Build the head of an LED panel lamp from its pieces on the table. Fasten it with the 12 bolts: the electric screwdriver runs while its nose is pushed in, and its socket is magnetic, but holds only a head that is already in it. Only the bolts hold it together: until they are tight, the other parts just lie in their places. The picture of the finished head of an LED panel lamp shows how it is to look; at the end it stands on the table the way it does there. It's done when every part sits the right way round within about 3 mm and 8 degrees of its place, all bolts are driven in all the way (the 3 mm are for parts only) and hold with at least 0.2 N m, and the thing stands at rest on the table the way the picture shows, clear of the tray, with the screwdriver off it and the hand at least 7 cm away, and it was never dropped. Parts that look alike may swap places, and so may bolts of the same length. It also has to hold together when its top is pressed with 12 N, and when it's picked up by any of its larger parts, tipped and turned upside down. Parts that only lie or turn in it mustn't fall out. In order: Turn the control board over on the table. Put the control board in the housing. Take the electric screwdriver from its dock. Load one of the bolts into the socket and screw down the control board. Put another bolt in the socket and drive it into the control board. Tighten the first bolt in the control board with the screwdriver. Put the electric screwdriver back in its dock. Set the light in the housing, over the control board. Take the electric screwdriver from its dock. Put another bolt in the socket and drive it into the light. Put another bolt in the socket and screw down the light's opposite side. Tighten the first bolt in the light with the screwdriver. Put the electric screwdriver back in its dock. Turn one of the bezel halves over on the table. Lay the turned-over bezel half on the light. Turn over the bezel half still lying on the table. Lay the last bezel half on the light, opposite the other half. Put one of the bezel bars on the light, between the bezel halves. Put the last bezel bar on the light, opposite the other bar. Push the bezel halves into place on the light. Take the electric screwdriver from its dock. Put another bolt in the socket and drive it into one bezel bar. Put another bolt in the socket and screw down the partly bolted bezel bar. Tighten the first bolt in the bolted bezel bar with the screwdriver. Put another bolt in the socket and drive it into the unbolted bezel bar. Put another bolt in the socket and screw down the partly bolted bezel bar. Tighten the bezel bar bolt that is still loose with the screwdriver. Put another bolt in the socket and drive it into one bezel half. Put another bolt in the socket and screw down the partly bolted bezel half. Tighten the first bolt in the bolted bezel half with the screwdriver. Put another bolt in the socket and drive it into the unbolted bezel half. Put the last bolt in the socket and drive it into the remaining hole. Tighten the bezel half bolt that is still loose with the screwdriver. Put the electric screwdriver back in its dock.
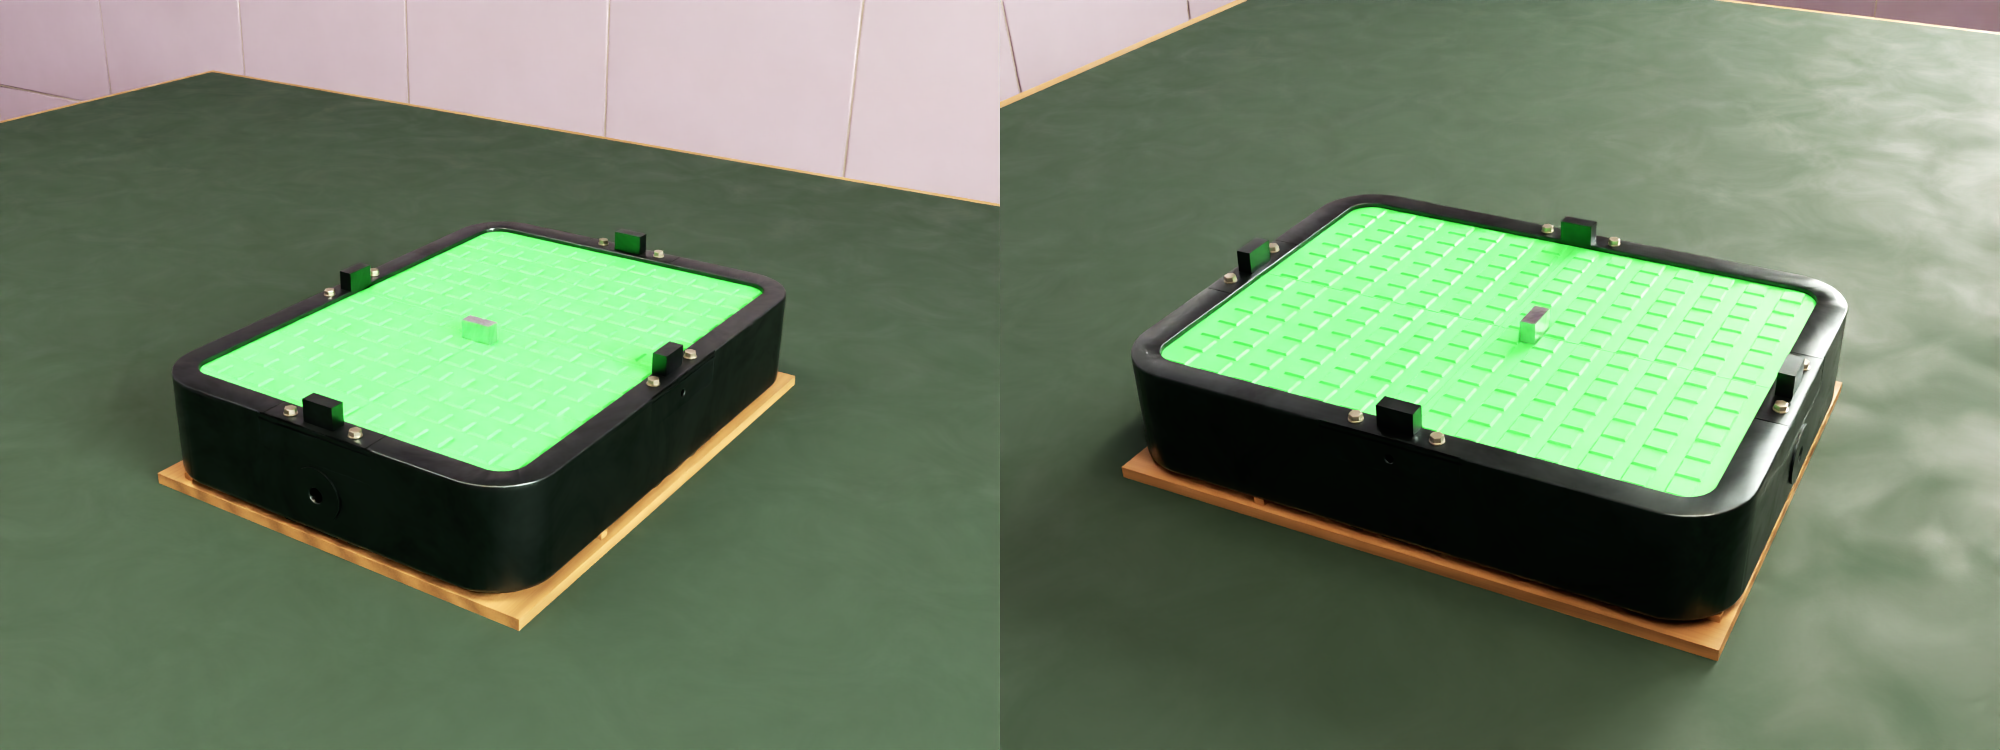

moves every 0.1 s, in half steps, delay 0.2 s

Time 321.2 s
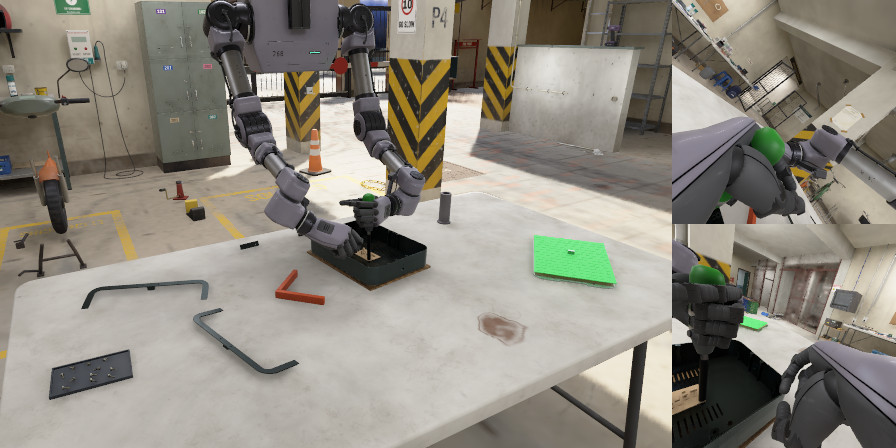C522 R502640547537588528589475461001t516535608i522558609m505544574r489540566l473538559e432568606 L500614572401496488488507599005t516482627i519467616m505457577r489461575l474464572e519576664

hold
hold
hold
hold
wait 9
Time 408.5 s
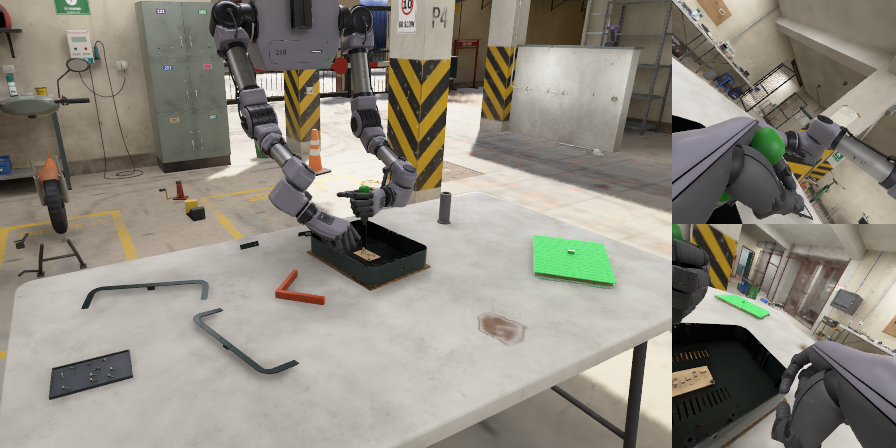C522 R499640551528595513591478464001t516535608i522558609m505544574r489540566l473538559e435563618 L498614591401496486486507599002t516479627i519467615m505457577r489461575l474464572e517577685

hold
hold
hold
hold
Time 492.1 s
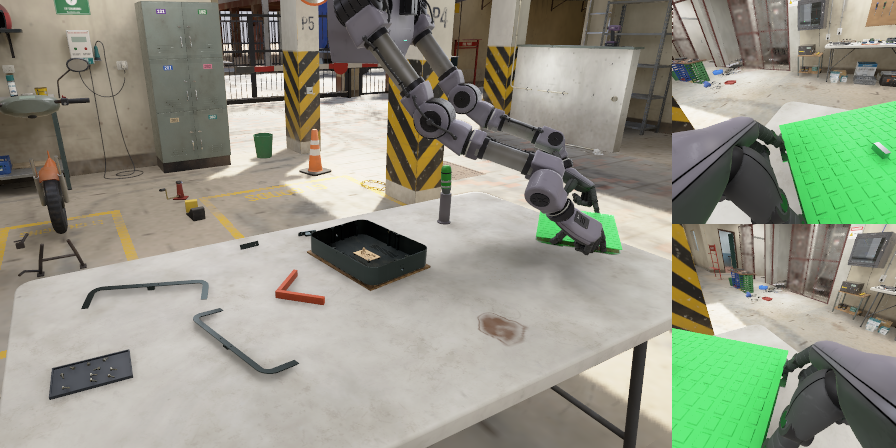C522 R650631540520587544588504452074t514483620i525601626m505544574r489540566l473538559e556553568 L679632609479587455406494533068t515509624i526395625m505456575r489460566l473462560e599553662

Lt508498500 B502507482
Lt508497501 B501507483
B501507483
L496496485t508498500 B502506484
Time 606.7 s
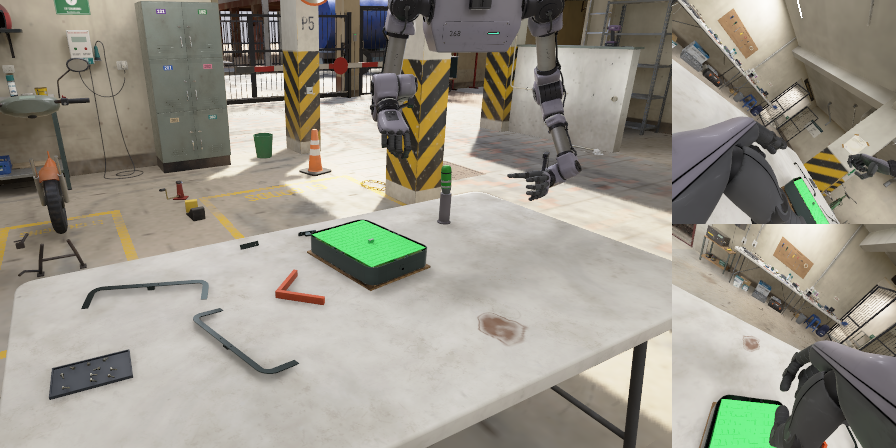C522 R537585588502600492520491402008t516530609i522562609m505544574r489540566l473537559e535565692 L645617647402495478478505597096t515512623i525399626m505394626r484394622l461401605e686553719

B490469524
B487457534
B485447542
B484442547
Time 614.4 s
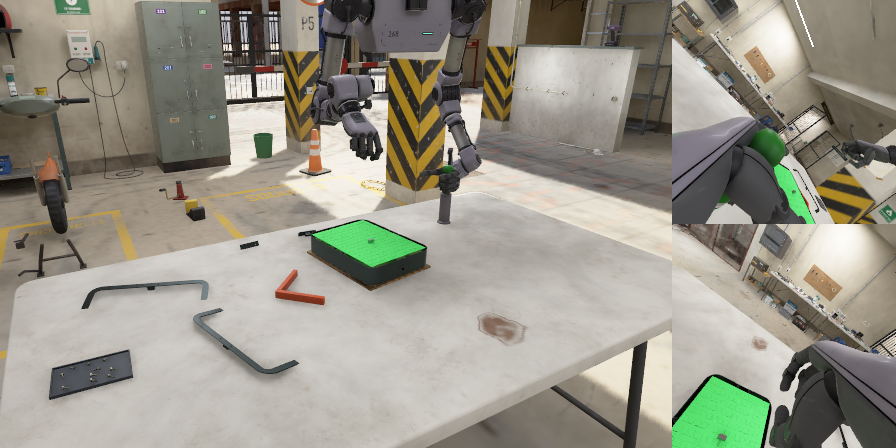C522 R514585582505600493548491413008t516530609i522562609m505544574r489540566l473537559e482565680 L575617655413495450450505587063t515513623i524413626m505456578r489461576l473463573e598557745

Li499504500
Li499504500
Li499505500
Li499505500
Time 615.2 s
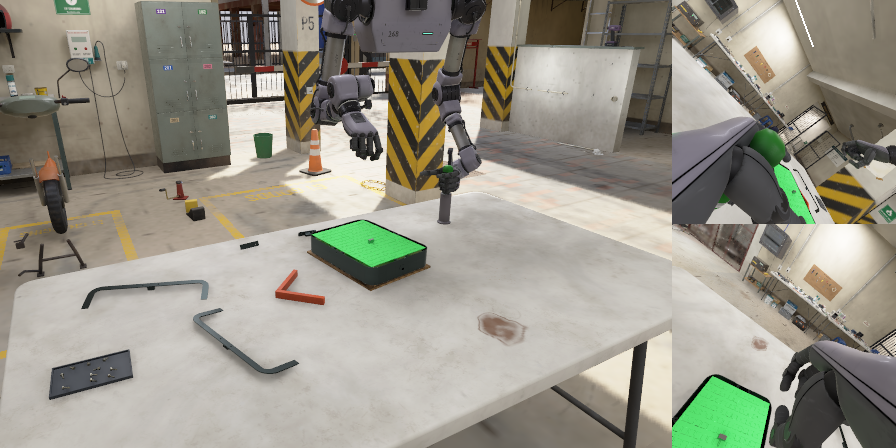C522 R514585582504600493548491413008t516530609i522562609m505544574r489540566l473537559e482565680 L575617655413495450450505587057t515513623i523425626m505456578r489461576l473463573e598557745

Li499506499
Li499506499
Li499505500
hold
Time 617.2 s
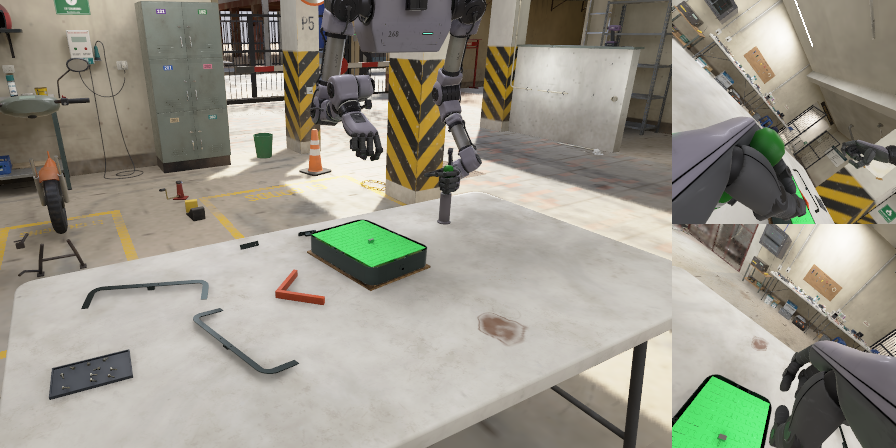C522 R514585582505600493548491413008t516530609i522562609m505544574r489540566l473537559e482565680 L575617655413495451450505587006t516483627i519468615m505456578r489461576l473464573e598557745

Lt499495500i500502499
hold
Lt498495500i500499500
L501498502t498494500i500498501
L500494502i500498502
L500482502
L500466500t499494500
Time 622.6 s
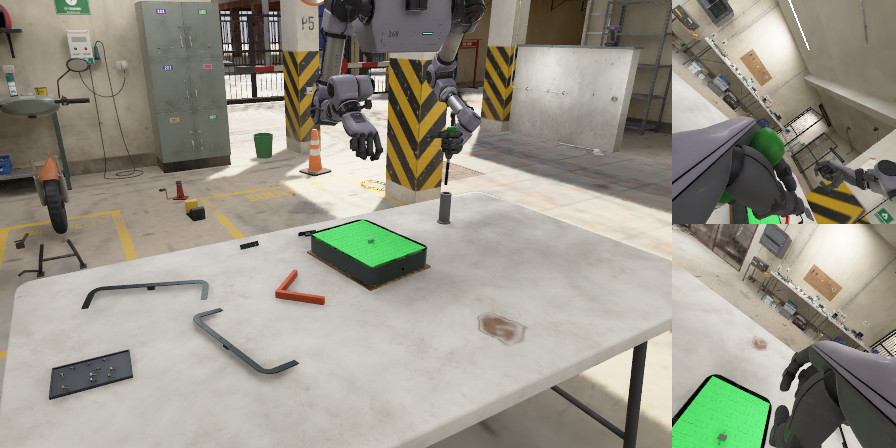C522 R514585582505600493548491413008t516530609i522562609m505544574r489540566l473537559e482565680 L575583655413494450450505587005t514481627i519465617m505456578r489461576l473464573e594543765

Lt499496500
hold
hold
Lt499494500
hold
hold
Li500500501
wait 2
R498504500t500501500 L501498496500502498500i500502498
R497508497t500500499 L500494492498504500500
R493518494t500501499i500499500 L502488484492510500500i500501499
R490528491502502500500t500504499i499496499m500500498r500500498l500500499 L504482474485516501500i500499501
R486538488t501506498i500494498m500500497r500500497l500500497 L507476465481520502500
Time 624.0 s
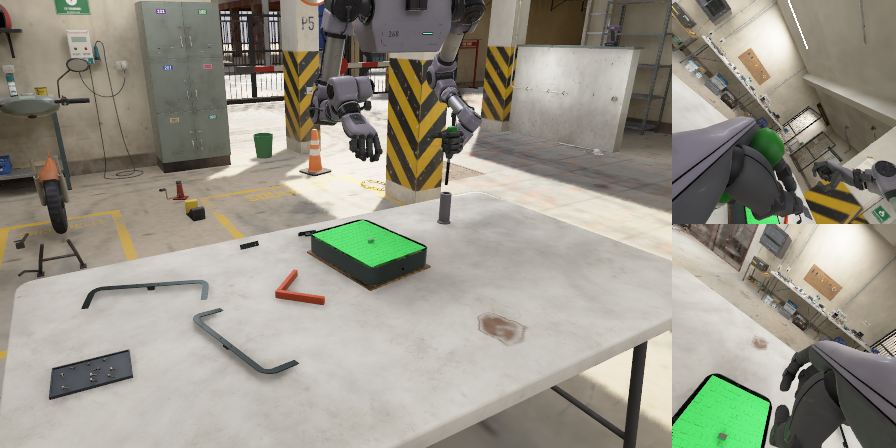C522 R514587581504600493548491413007t516531608i522562609m505544574r489540566l473537559e481565680 L575582654412493454453507588005t514481627i519466616m505456578r489461576l473464573e595545764

R483544486502502500500m500500497r500500497 L508472457477524503500
R479548485501504502500t499498501i500502501m500500502r500500502l500500502 L507468454475526502500i500501499
R481548483501504502500t499497502l500500503 L507466452475526502500
R483548486502502500500 L507468454475526502500t500494500
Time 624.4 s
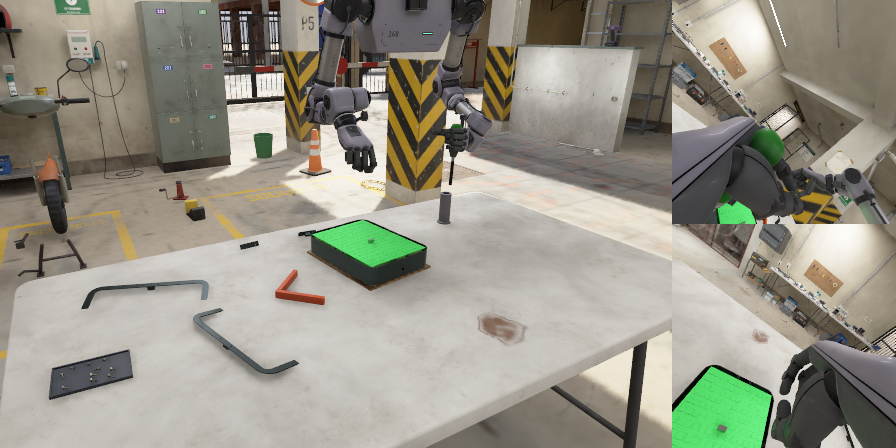C522 R510596579503600495546494411000t516535607i522557608m505544572r489540564l473537557e477564679 L576576646406484471468521592005t514481627i519465617m505456578r489461576l473464573e601554752

R481548485502502500500t500500501i500500501 L507466452475526502500
R481548485502504500500 L506466452473526502500
R483548484t500501500 L507466454472526504500
R483550486501502502500 L506466452474526504500
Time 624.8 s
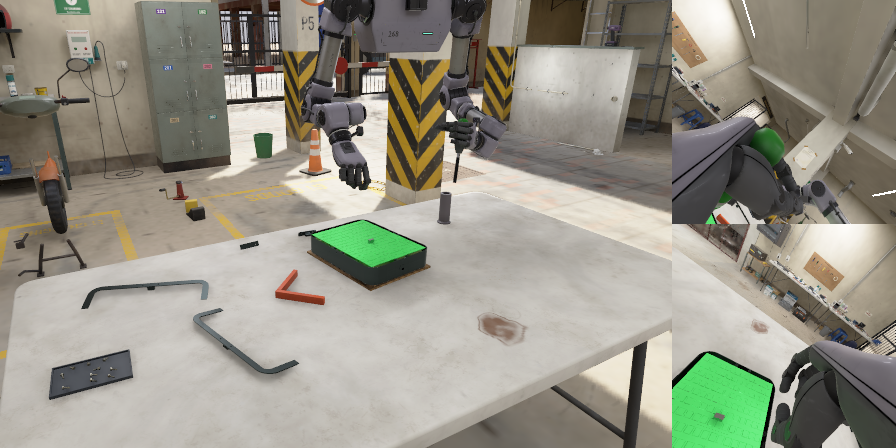C522 R506607575503600496544496410004t515533609i522560610m505544574r489540566l473537560e474564677 L577569637403478494485538591006t514481627i519466616m505456578r489461576l473464573e605562735

R481548485501502502500i500499500 L506466450475526502500t500493500
R481546483502504500500 L506466452475526502500i500500501
R481548485502504500500 L506466452473526502500
R481548485501502502500t500501500 L506466452473526502500i500500499
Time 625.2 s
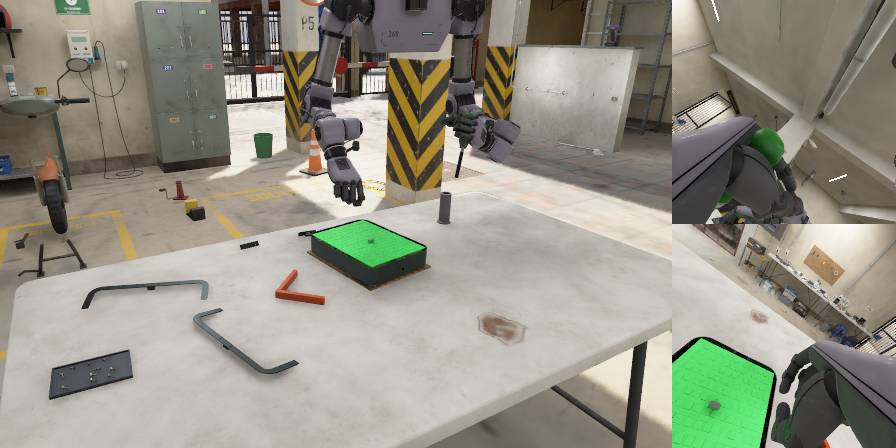C522 R502617572502600498542497409003t515534609i522559610m505544574r489540566l473537560e474564674 L578561627405475517501555583006t514481627i519465617m505456578r489461576l473464573e607566714

R481548483501502502500 L507466452473526502500i500502498
R483546484502502500500 L507466454475524502500
R484542488502502500500 L506468458477522503500i500500501
R490530491 L503476470483518502500
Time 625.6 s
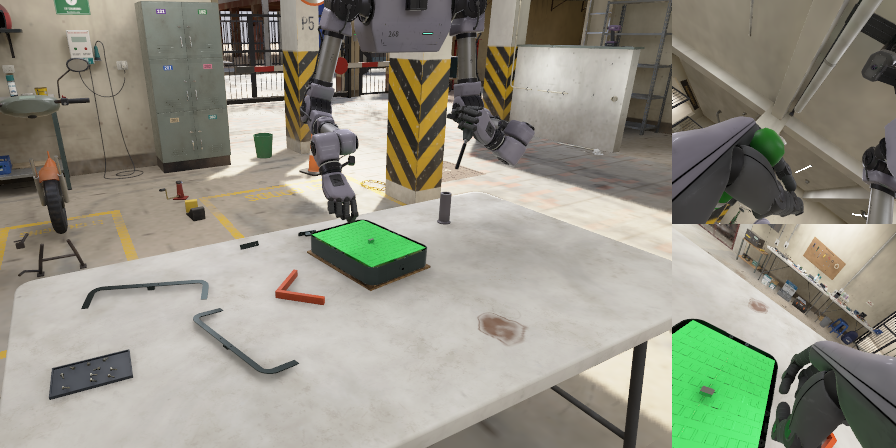C522 R498628569501600500541499409002t515534609i522558610m505544574r489540566l473537560e474564669 L580554618411478539513570570006t514481627i519466616m505456578r489461575l473464573e609565691

R493522496500502502500 L501484480487512501500
R497510497500502500500 L500492490492506498500i500502498
hold
Li500501499
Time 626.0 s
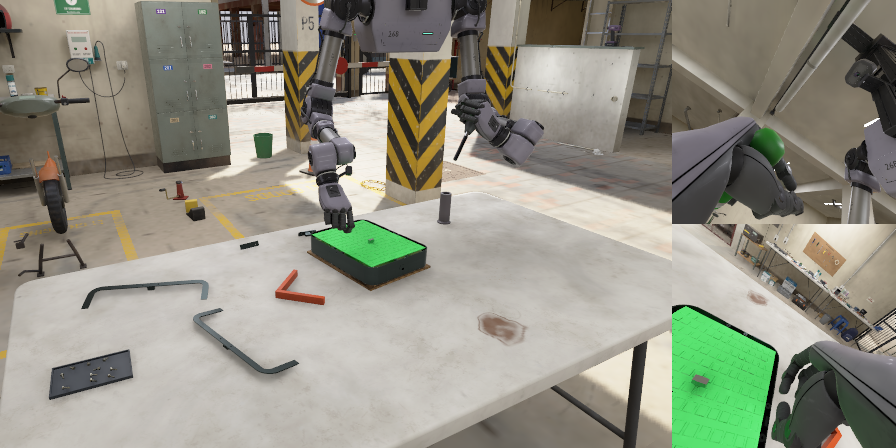C522 R496633568501600500540500408002t515534609i522558610m505544574r489540566l473537560e475564667 L580551614415481549519577562006t514481627i519465617m505456578r489461575l473464573e610563680

Li500499501
L500498500498500500500
hold
Li500501499
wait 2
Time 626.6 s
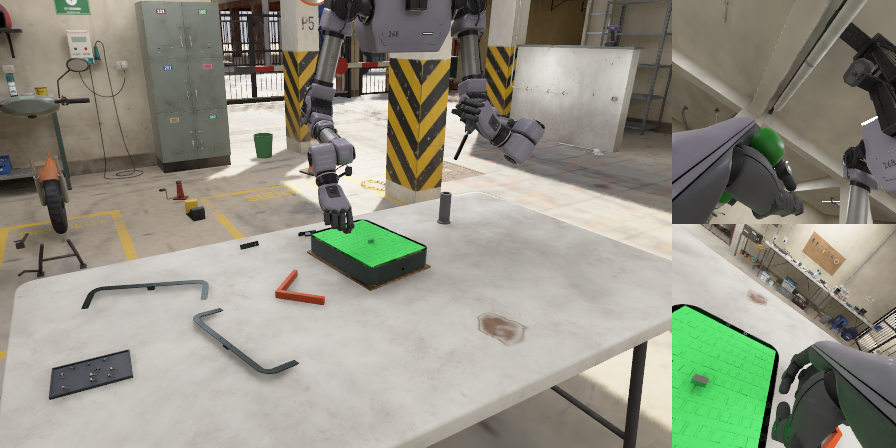C522 R496632568501600500540500408002t515534609i522558610m505544574r489540566l473537560e475564667 L580551614415481550519577561006t514481627i519465616m505456578r489461575l473464573e610562680

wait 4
B500499500
B502496500
Li500500501 B505490500
B508483500
B510477500
Li500502498 B513471500
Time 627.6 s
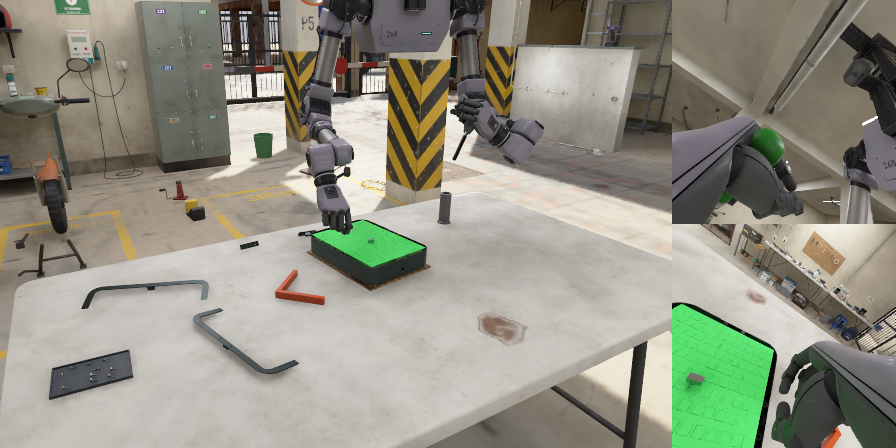C522 R493633565501600500540500408002t515534609i522558610m505544574r489540566l473537560e472564664 L577551611415481550519577561006t514481627i520464618m505456578r489461575l473464573e607562677

B515465500
Li500501499 B518460500
Li500499501 B520455500
L499500498 B522451500
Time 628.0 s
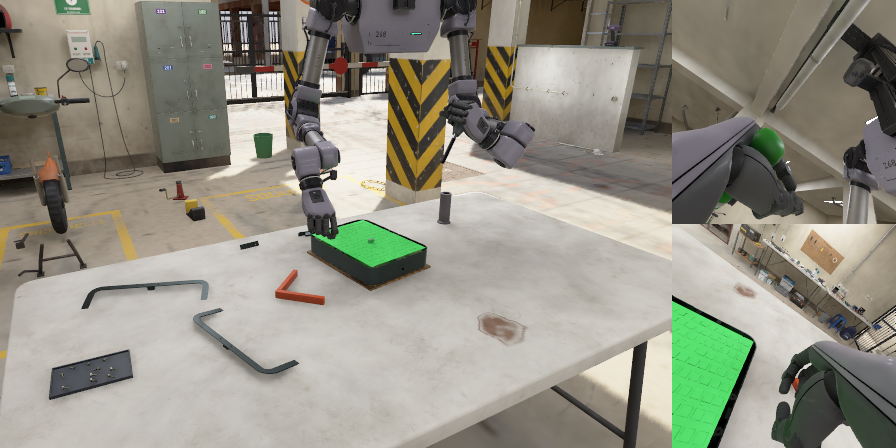C522 R482633554501600500540500408002t515534609i522558610m505544574r489540566l473537560e461564654 L566551601415481550519577561006t514481627i519466616m505456578r489461575l473464573e595562666

B524446500
Li500501499 B525444500
Lt501493500 B526440500
B528436500
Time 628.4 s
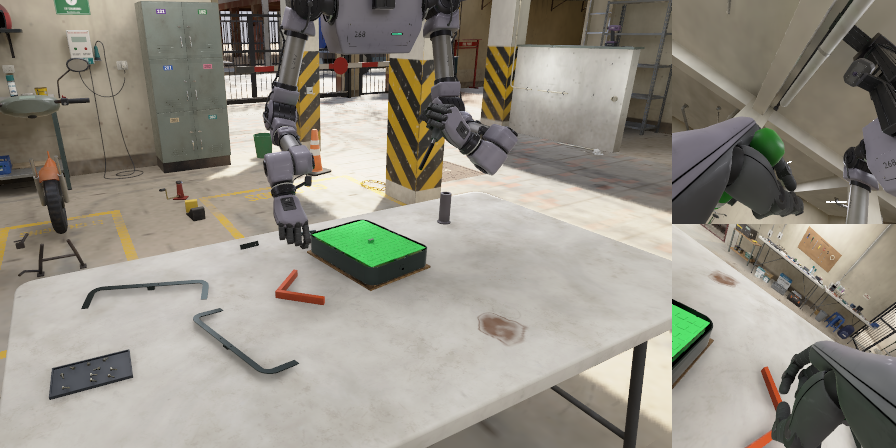C522 R464632538501600500540500408002t515534609i522558610m505544574r489540566l473537560e443564637 L548551584415481550519577561006t514481627i520464617m505456578r489461575l473464573e577562650

B530434500
B530434500
B530433500
B530432500
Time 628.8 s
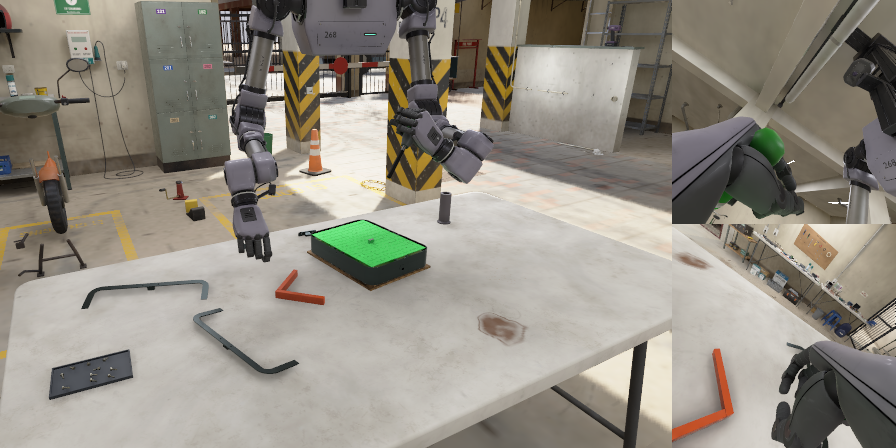C522 R441632517501600500540500408002t515534609i522558610m505544574r489540566l473537560e420564617 L525551563415481550519577561006t514481627i519465617m505456578r489461575l473464573e555562629

B530432499
Lt500493499 B529433499
B528436500
B528438500
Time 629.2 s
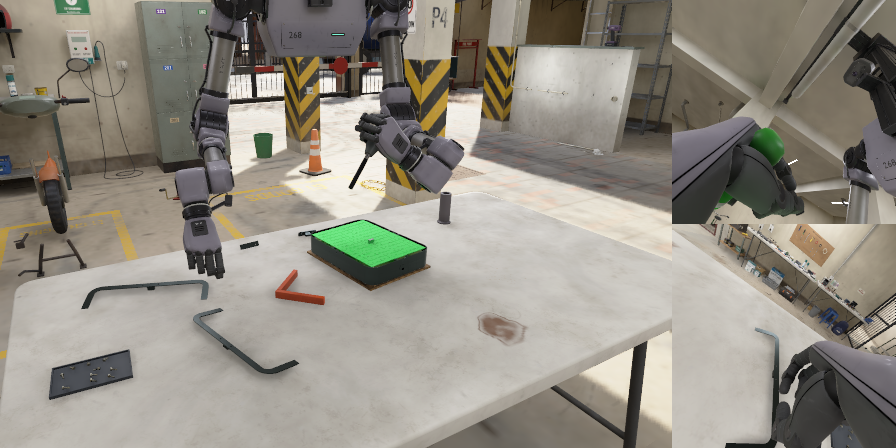C522 R417632496501600500539500408002t515534609i522558610m505544574r489540566l473537560e397564595 L501551542415481550519577561005t515481627i519465617m505456578r489461576l473464573e531562608

Lt499495500 B528439500
Lt499496500 B526441500
B525445500
B523449500
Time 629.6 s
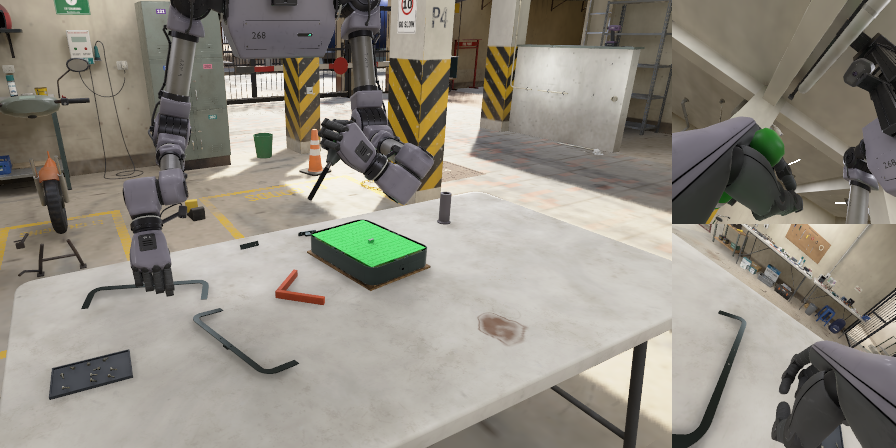C522 R396632476501600500539500408002t515534609i522558610m505544574r489540566l473537560e376564576 L480551523415481550519577561004t514479627i519465617m505456578r489461576l473464573e510562589

B520454500
B518459500
B516465500
B514469500
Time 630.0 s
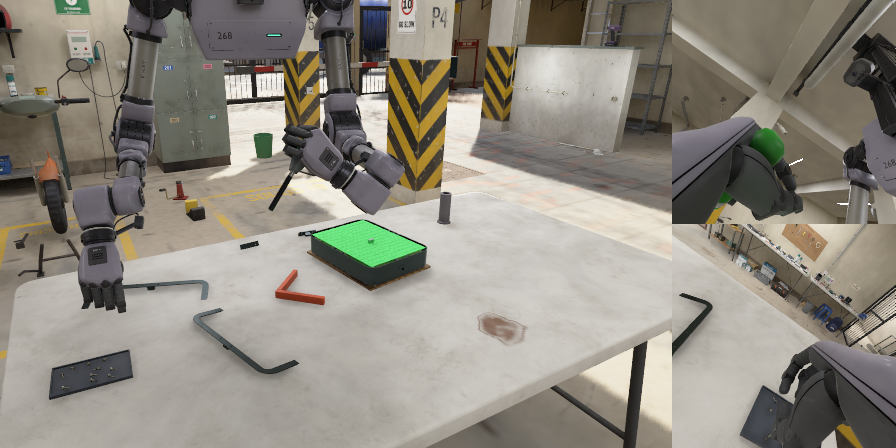C522 R380632462501600500539500408002t515534609i522558610m505544574r489540566l473537560e359564561 L464551508415481550519577561004t514479627i519465617m505456578r489461576l473464573e494562574

B511475500
B508481500
B506487500
B503493500
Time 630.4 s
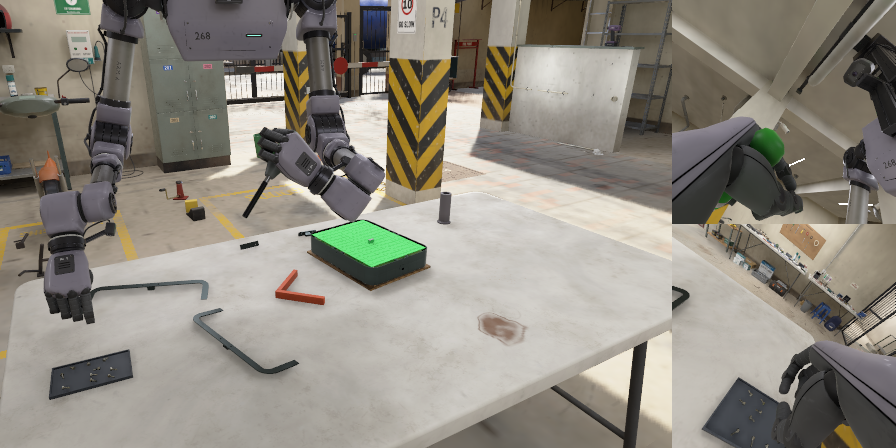C522 R371632453501600500539500408002t515534609i522558610m505544574r489540566l473537560e350564553 L455551499415481550519577561004t514479627i519465617m505456578r489461576l473464573e485562565

hold
hold
hold
hold
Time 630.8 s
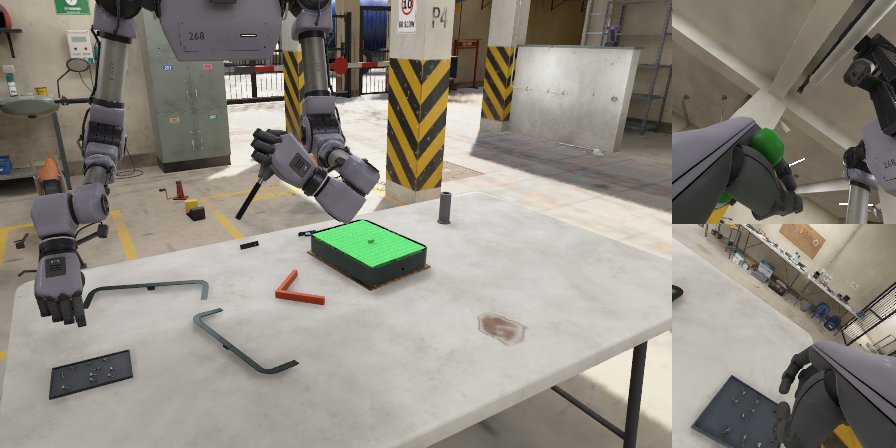C522 R370633452501600500539500408002t515534609i522558610m505544574r489540566l473537560e349564552 L454551498415481550519577561004t514479627i519465617m505456578r489461576l473464573e484562564

hold
hold
hold
hold
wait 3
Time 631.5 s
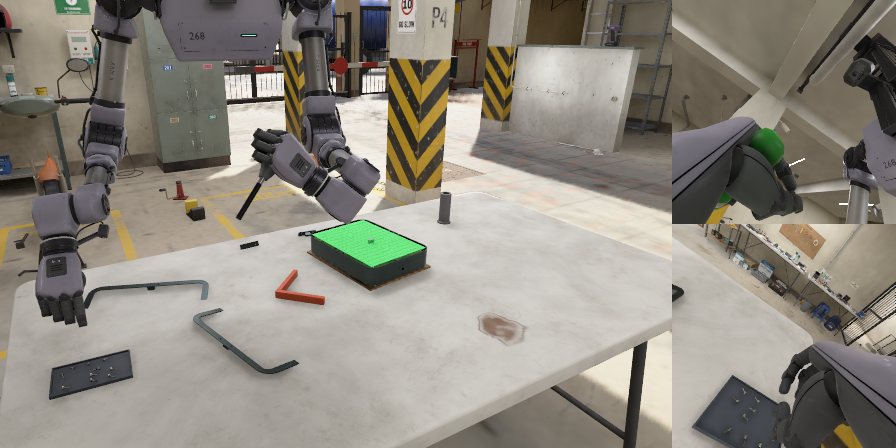C522 R370632452501600500539500408002t515534609i522558610m505544574r489540566l473537560e349564552 L454551498415481550519577561004t514479627i519465617m505456578r489461576l473464573e484562564

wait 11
R500506500
R500518500
R504536499 Lt499495500
R507554498
R507570498
R505580497
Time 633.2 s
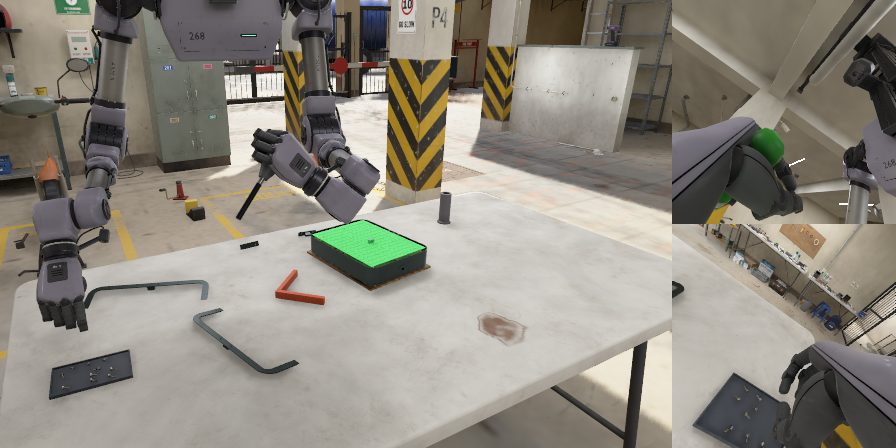C522 R370638452501600500540500408002t515534609i522558610m505544574r489540566l473537560e352565549 L454551498415481550519577561005t514480627i519465617m505456578r489461576l473464573e484562564

R505576497
R504558499 Li500500501
R502538499 Lt500494500
R500516500 Li500500499
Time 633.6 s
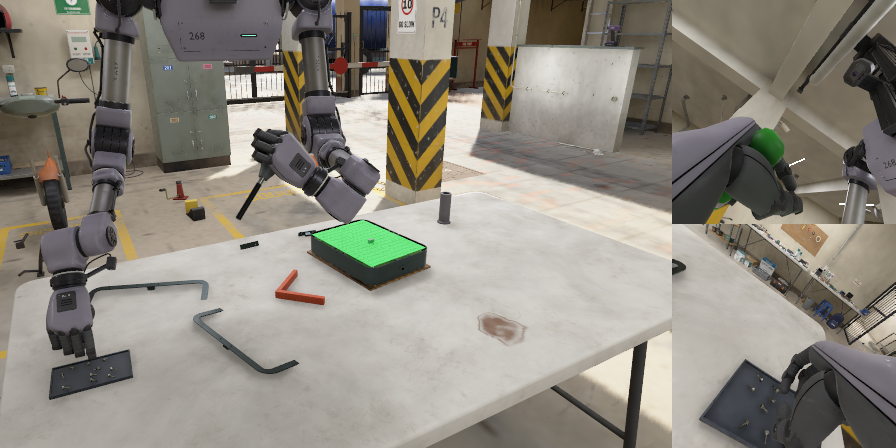C522 R371654452501600500539500408002t515534609i522558610m505544574r489540566l473537560e358565542 L454551498415481550519577561005t514480627i519465617m505456578r489461576l473464573e484562564

Li500502498
Li500501499
Li500500501
hold
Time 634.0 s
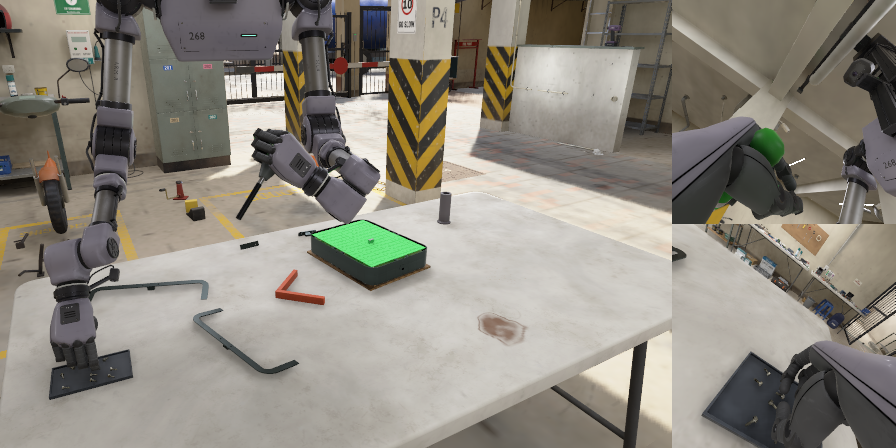C522 R371657452501600500539500408002t515534609i522558610m505544574r489540566l473537560e359565541 L454551498415481550519577561005t514480627i519465616m505456578r489461576l473464573e484562564

hold
Li500502499
Li500502498
hold
hold
Li500499501
hold
hold
Li500501499
hold
Lt501494500
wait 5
Li500500501
hold
Lt500494500
Li500502498
hold
Li500501499
Lt500493500i500499501
R502502500
R504506501
R506510501500502500500 Li500501499
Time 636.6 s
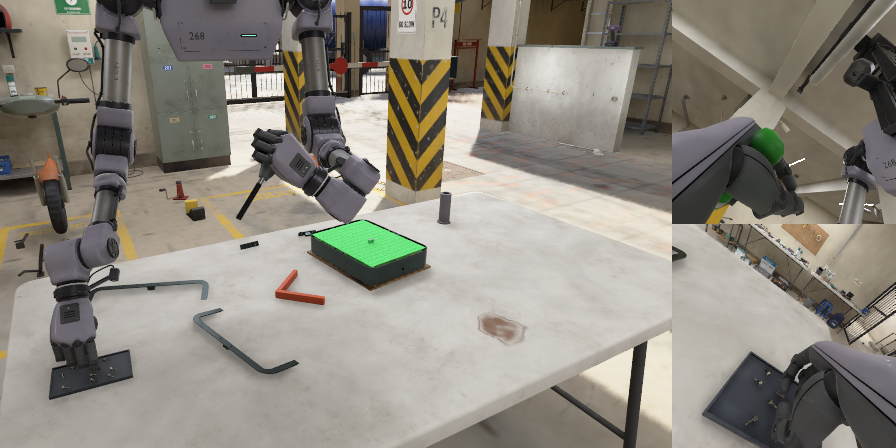C522 R371657452501600500539500408002t515534609i522558610m505544574r489540566l473537560e359565541 L454551498415481550519577561006t514481627i520464617m505456578r489461576l473464573e484562564

R510514502
R509516504500502500500
R504514501
R500512500
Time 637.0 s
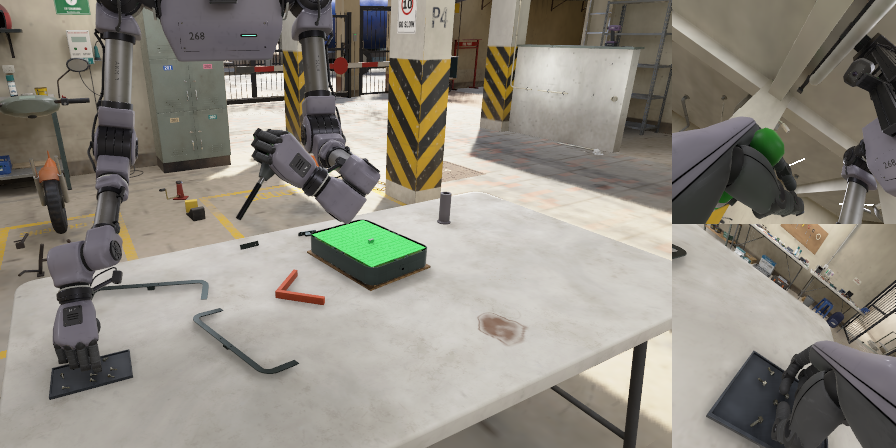C522 R373660452501600500538500408002t515534609i522558610m505544574r489540566l473537560e361565540 L454551498415481550519577561006t514482627i520465617m505456578r489461576l473464573e484562564

hold
hold
hold
hold
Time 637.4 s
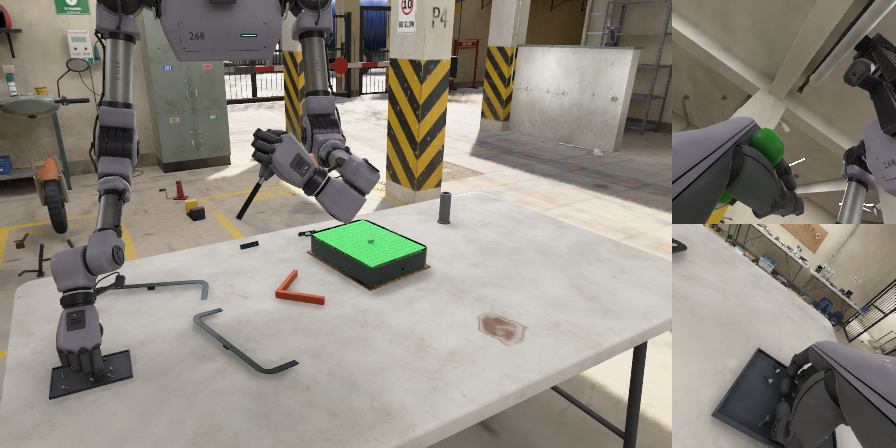C522 R373662452501600500538500408002t515535609i522558610m505544574r489540566l473537560e362565539 L454551498415481550519577561006t514482627i520465617m505456578r489461576l473464573e484562564

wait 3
R500502500
hold
R500502500
Li500499500
Lt499493499
hold
Li500501500
Lt502495500i500506496
hold
Li500503498
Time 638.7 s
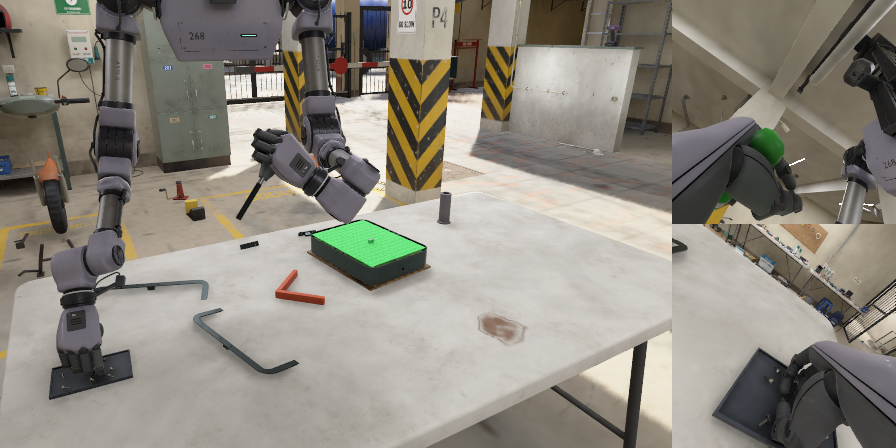C522 R373662452501600500538500408001t515535608i522558610m505544574r489540566l473537560e362565538 L454551498415481550519577561003t514479626i519466616m505456578r489461576l473464573e484562564

Lt500495500i500499501
hold
hold
Lt499494500
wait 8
R496502499i500499500
R495502497
R491502496 Li500500501
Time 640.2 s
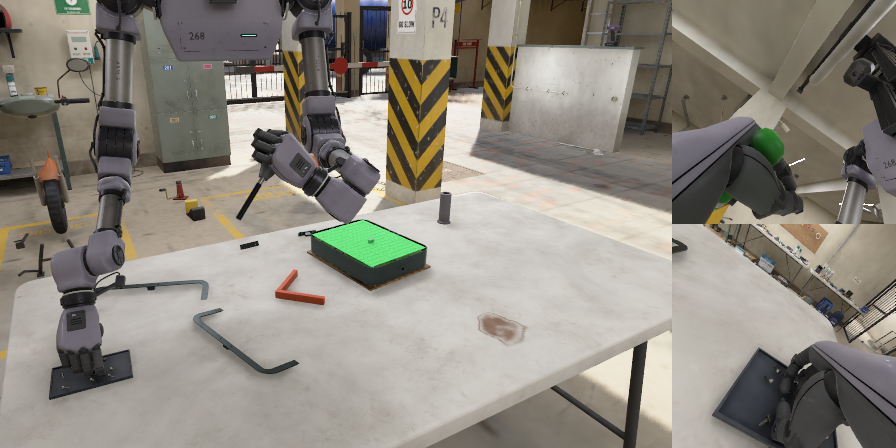C522 R373662452501600500538500408001t516535608i522558610m505544574r489540566l473537560e362565538 L454551498415481550519577561004t514480627i519466615m505456578r489461576l473464573e484562564

Lt499494500
R494502499i500501500 Li500501500
Rt500501501i500498501 Li500502498
R498500500t500504501i500496501
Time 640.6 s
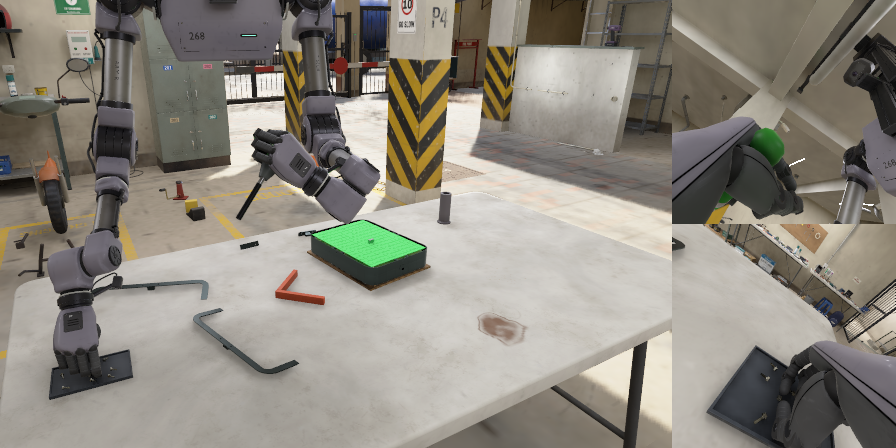C522 R372662452501600500538500408000t516535608i522557609m505544574r489540566l473537560e361565538 L454551498415481550519577561006t514481627i519465617m505456578r489461576l473464573e484562564

Ri500495500 Li500501499
R500502502t500504500i500495500 Li500499501
Rt500504500
Rt500499500i500499500
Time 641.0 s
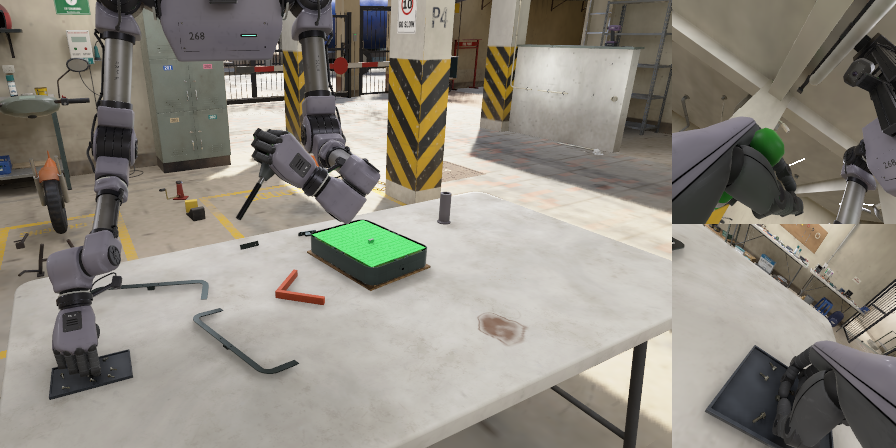C522 R371662452501600500538500408000t516539608i521552610m505544574r489540566l473537560e361565538 L454551498415481550519577561005t514481627i519466616m505456578r489461576l473464573e484562564

Rt500501499i500498498m500500499r500500499l500500499 Li500501499
Rt501504497i500495496m500500497r500500497l500500497
Ri500496497
R500502500i500495497m500500497r500500497l500500497
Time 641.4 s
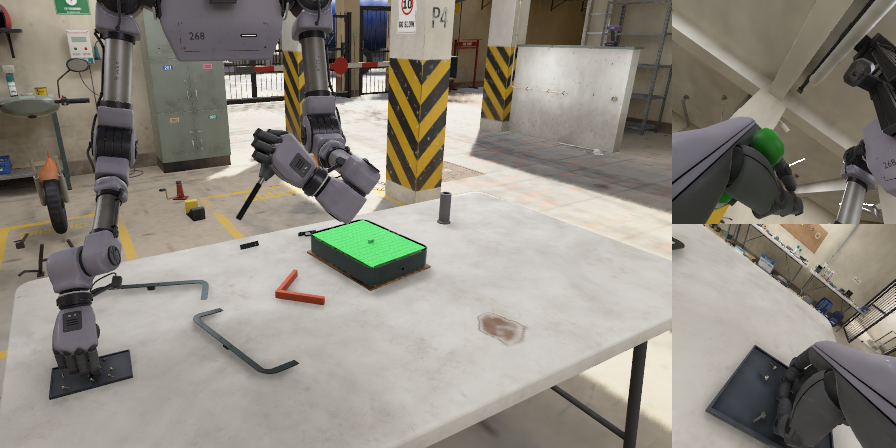C522 R371662452501600500538500408000t516540608i521551609m505544573r489540565l473537558e361565538 L454551498415481550519577561006t514481627i519466616m505456578r489461576l473464573e484562564

Rt501503499i500496498m500500497r500500497l500500498
Rm500500497l500500498 Li500500501
Rm500500497r500500497l500501498
Rm500500497r500501498
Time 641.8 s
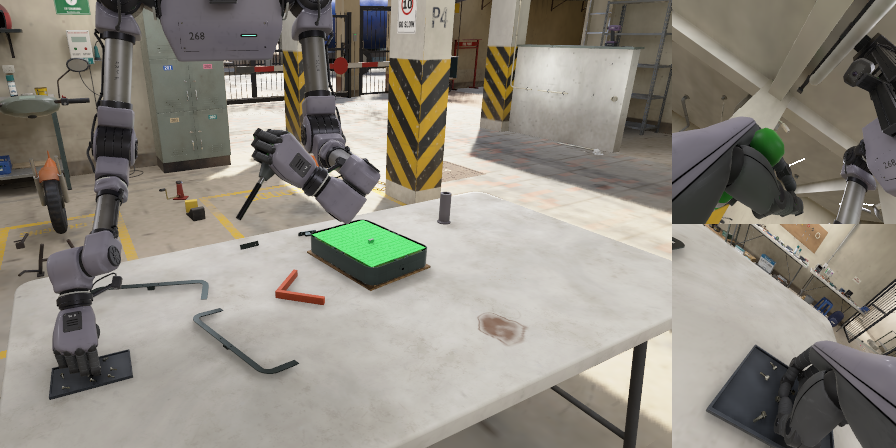C522 R371662452501600500538500408000t515540607i521551609m505544569r489540561l473537555e361564537 L454551498415481550519577561006t514481627i519465616m505456578r489461576l473464573e484562564

Rl500501499 Li500502498
Rr500501499l500501499
Li500501499
Li500499501
R500500500
hold
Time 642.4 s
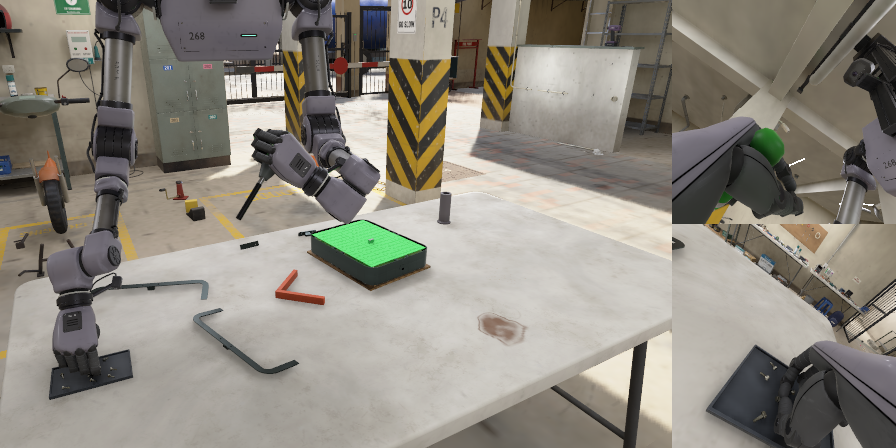C522 R371662452501600500538500408000t515540607i521551609m505544566r488542558l472539553e361564538 L454551498415481550519577561006t514481627i519465616m505456578r489461576l473464573e484562564

R500496500 Li500501499
R500490500
R500486498
R499482498
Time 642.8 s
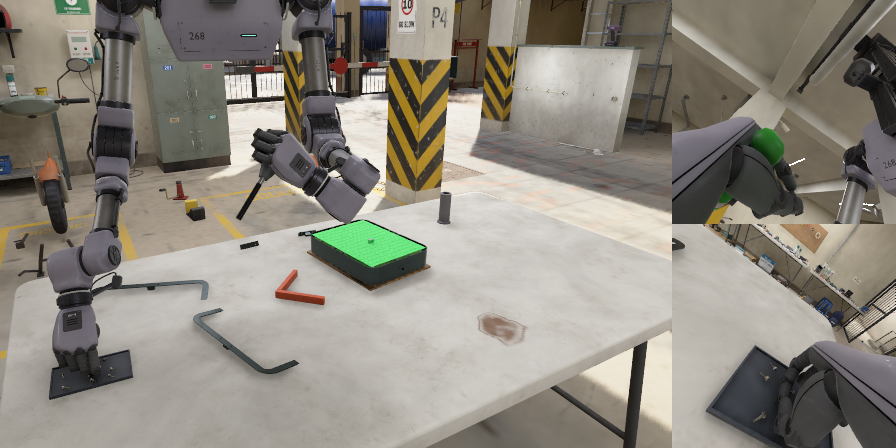C522 R371661452501600500538500408000t515540608i521551609m505544566r488542558l472539553e361565538 L454551498415481550519577561006t514481627i519465616m505456578r489461576l473464573e484562564

R500478498
R500480500
R500486500 Li500500501
R500494500
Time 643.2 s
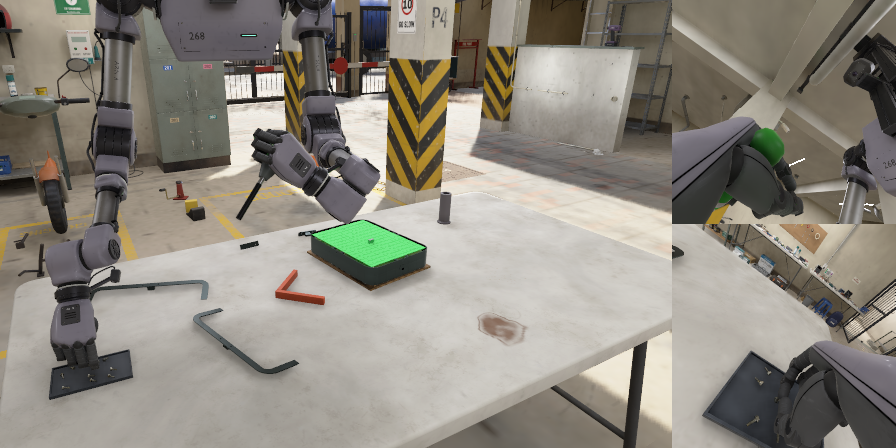C522 R371657452501600500538500408000t515540608i521551609m505544566r488542558l472539553e359565541 L454551498415481550519577561006t514481627i519465616m505456578r489461576l473464573e484562564

hold
Li500502498
hold
Li500501499
Li500499501
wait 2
Li500501499
hold
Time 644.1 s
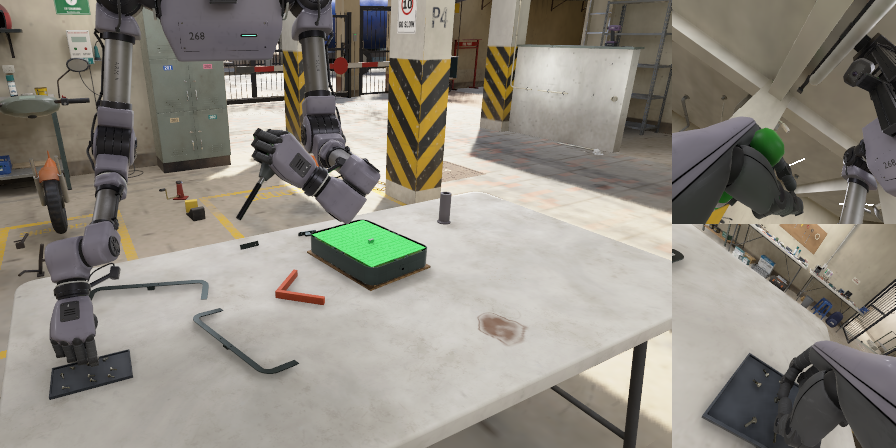C522 R371656452501600500538500408000t515540608i521551609m505544566r488542558l472539553e359565542 L454551498415481550519577561003t514478626i519465617m505456578r489461576l473464573e484562564

hold
Lt500493499
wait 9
Rt501502499
hold
hold
hold
hold
R502496500
R504488499500500498500
R511476498501500494500 L498500500
R517464496505498489500 L495500497498500500500
